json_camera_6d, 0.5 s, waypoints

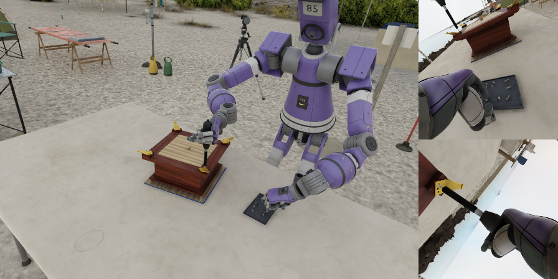R -68 1 961, -93 19 -31, 36 54 -76, 0, tips 12 50 118, 20 32 117, 6 41 73, -10 38 71. L 251 267 1069, -3 78 63, 97 17 -16, 3, tips 18 -34 107, 18 -60 108, 7 -43 74, -10 -40 66. Base. Camera 763, 7 -87 -49
{"right": {"position": [-0.068, 0.001, 0.961], "rotation": [-0.021, 0.821, 0.570, 0.358, 0.539, -0.763], "gripper": 0.000, "thumb": [0.012, 0.050, 0.118], "index": [0.020, 0.032, 0.117], "middle": [0.006, 0.041, 0.073], "ring": [-0.010, 0.038, 0.071]}, "left": {"position": [0.251, 0.267, 1.069], "rotation": [0.233, -0.606, 0.761, 0.972, 0.169, -0.163], "gripper": 0.003, "thumb": [0.018, -0.034, 0.107], "index": [0.018, -0.060, 0.108], "middle": [0.007, -0.043, 0.074], "ring": [-0.010, -0.040, 0.066]}, "base": [0.000, 0.000, 0.000]}

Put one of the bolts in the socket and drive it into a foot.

{"right": {"position": [-0.065, 0.000, 0.964], "rotation": [-0.020, 0.822, 0.569, 0.364, 0.536, -0.762], "gripper": 0.000, "thumb": [0.029, 0.070, 0.106], "index": [0.022, 0.022, 0.110], "middle": [0.006, 0.042, 0.070], "ring": [-0.010, 0.039, 0.065]}, "left": {"position": [0.251, 0.267, 1.069], "rotation": [0.233, -0.606, 0.761, 0.972, 0.169, -0.163], "gripper": 0.002, "thumb": [0.018, -0.034, 0.107], "index": [0.018, -0.060, 0.108], "middle": [0.006, -0.043, 0.073], "ring": [-0.010, -0.040, 0.066]}, "base": [0.000, 0.000, 0.000]}
